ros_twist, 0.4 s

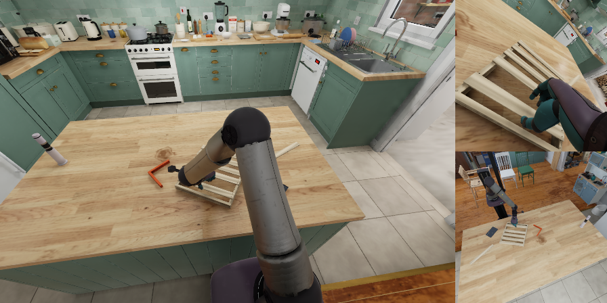R 536 191 68, 0 0 -100, 88 -47 0, 26, tips 15 18 125, 15 76 125, 7 43 74, -10 40 66, -21 39 60. Base. Camera 23 144 790, 70 -9 -71, -13 -99 0

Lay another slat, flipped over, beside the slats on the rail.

twist: {linear: {x: -0.002, y: -0.001, z: -0.003}, angular: {x: 0.00, y: 0.00, z: 0.00}}
gripper: {position: 0.026}
thumb: {thumb_x: 0.000, thumb_y: 0.000, thumb_z: 0.000}
index: {index_x: 0.000, index_y: 0.000, index_z: 0.000}
middle: {middle_x: 0.000, middle_y: 0.000, middle_z: 0.000}
ring: {ring_x: 0.000, ring_y: 0.000, ring_z: 0.000}
little: {little_x: 0.000, little_y: 0.000, little_z: 0.000}
cmd_vel: {linear: {x: 0.000, y: 0.000}, angular: {z: 0.000}}
